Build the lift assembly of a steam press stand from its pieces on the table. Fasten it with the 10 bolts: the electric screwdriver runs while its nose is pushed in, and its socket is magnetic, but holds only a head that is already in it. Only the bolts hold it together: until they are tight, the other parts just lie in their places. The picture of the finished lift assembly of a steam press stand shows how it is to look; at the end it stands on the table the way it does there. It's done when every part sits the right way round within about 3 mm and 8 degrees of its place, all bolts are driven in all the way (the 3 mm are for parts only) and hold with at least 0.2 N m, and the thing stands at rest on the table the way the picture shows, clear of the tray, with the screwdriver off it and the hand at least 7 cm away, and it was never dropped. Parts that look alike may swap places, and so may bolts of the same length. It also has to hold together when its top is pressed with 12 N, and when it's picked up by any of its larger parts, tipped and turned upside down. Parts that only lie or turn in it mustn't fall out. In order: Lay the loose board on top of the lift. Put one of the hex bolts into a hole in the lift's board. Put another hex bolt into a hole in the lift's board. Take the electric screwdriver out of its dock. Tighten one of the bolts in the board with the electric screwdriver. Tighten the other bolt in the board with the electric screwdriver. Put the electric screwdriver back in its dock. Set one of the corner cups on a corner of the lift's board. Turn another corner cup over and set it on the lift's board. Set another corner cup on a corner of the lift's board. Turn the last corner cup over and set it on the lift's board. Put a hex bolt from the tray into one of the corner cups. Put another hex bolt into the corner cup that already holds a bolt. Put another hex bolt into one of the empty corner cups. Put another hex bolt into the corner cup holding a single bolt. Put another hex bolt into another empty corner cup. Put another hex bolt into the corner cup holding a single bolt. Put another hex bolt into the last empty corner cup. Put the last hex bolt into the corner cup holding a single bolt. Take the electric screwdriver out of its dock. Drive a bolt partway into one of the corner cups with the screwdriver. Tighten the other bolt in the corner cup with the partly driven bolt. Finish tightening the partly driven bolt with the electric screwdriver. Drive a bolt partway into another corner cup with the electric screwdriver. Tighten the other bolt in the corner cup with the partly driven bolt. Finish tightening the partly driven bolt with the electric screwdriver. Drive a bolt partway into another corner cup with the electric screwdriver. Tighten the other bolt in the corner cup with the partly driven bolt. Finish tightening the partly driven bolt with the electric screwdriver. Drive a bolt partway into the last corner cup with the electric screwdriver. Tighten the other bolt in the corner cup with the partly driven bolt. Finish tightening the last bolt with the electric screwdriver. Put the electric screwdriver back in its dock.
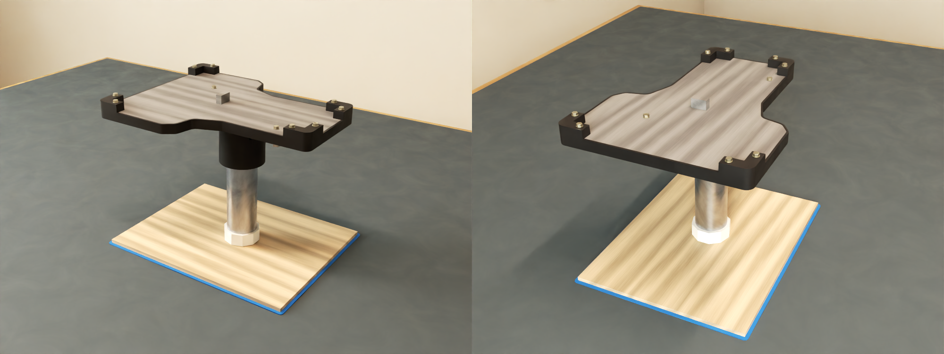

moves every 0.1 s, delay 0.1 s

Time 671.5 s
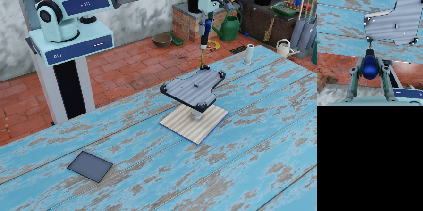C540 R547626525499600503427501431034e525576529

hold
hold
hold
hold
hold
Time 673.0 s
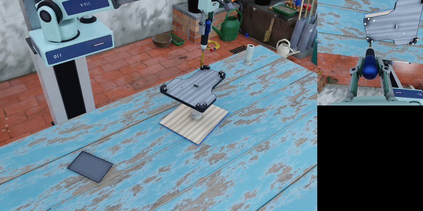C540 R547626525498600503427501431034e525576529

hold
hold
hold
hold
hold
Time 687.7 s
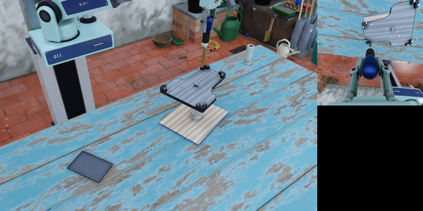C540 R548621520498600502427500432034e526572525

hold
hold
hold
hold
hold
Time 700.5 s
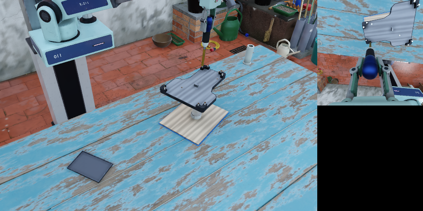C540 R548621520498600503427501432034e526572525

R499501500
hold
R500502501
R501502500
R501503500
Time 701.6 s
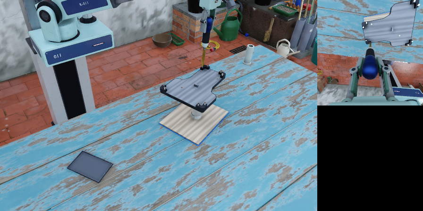C540 R548621520498600502427501432034e526572525

hold
hold
hold
hold
hold
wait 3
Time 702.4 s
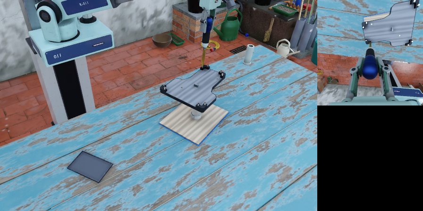C540 R548621520498600502427501432034e526572525

hold
hold
hold
hold
hold
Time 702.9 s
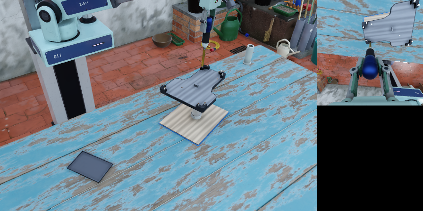C540 R548621520498600502427501432034e526572525

hold
hold
hold
hold
hold
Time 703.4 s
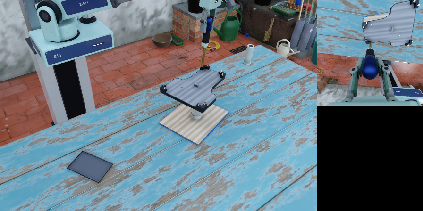C540 R548621520499600502427501432034e526572525

hold
hold
hold
hold
hold
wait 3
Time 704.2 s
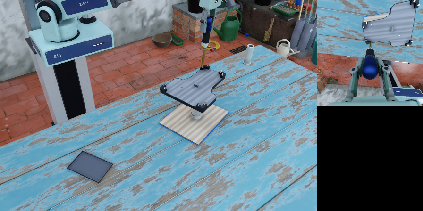C540 R548621520499600502427500432034e526572525

hold
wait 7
R501503500
hold
R501504500
hold
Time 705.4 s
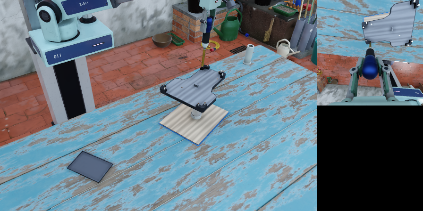C540 R548621520498600502427500432034e526572525

hold
hold
hold
hold
hold
hold
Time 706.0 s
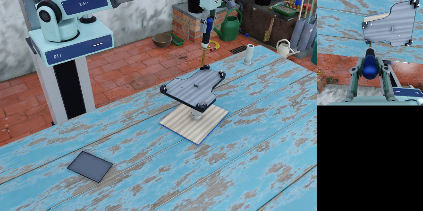C540 R548622520498600502427500432034e526573525

hold
hold
hold
hold
hold
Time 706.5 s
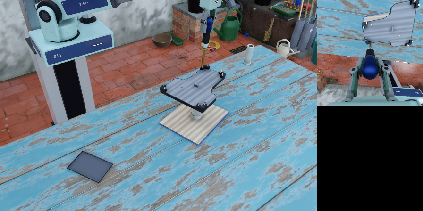C540 R548622520498600502427500432034e526573525

hold
hold
hold
hold
hold
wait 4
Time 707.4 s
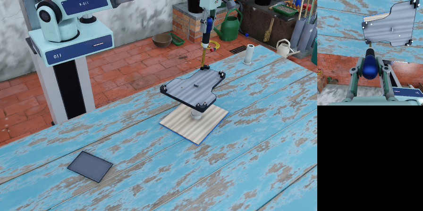C540 R548622520498600502427500432034e526573525

hold
hold
hold
hold
hold
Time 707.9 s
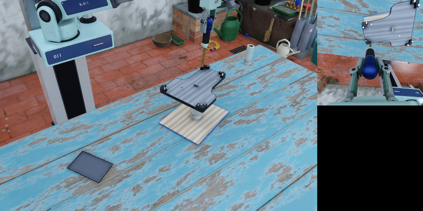C540 R548622520498600502427500432034e526573525

hold
hold
hold
hold
hold
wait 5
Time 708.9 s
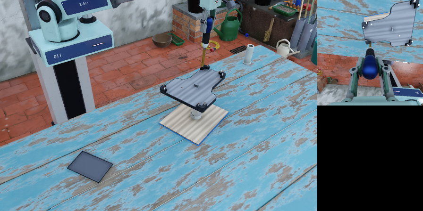C540 R548622520498600502427500432034e526573525

hold
hold
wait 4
R501502500
R501501500
R500499500
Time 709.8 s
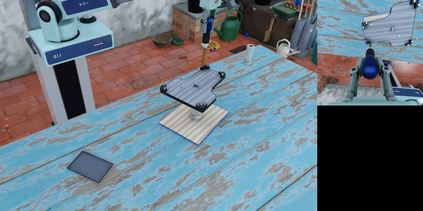C540 R548622520498600502427500432034e526573525

R500499501
R500499500
R500499500
R500499500
hold
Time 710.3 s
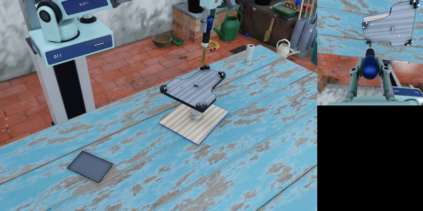C540 R548621520498600503427501432034e526572525

R500499501
hold
R500499501
hold
hold
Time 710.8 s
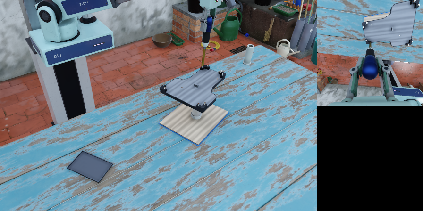C540 R548621521498600503427501432034e526572525

R501499501
hold
hold
hold
hold
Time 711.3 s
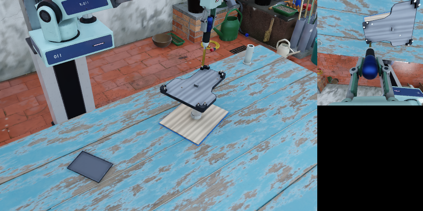C540 R549621521498600503427501432034e526572526

hold
hold
hold
hold
hold
hold
